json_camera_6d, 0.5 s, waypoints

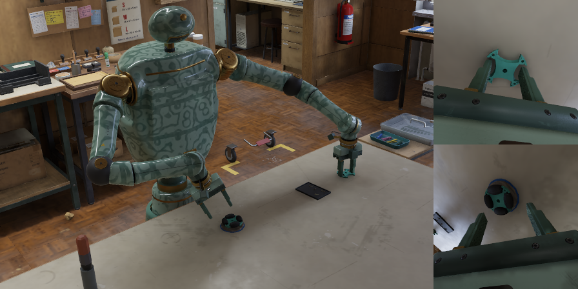R 9 221 1832, 43 76 48, -85 52 -6, 70. L 529 112 2171, 4 91 41, 89 -22 39, 48. Base. Camera 1797, -4 -91 -41
{"right": {"position": [0.009, 0.221, 1.832], "rotation": [0.299, 0.384, -0.874, -0.852, 0.519, -0.063], "gripper": 0.070}, "left": {"position": [0.529, 0.112, 2.171], "rotation": [-0.449, -0.350, 0.822, 0.893, -0.218, 0.395], "gripper": 0.048}, "base": [0.000, 0.000, 0.000]}

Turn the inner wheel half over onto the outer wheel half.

{"right": {"position": [-0.020, 0.187, 1.814], "rotation": [0.300, 0.387, -0.872, -0.853, 0.518, -0.063], "gripper": 0.070}, "left": {"position": [0.529, 0.112, 2.171], "rotation": [-0.449, -0.349, 0.823, 0.893, -0.219, 0.394], "gripper": 0.037}, "base": [0.000, 0.000, 0.000]}
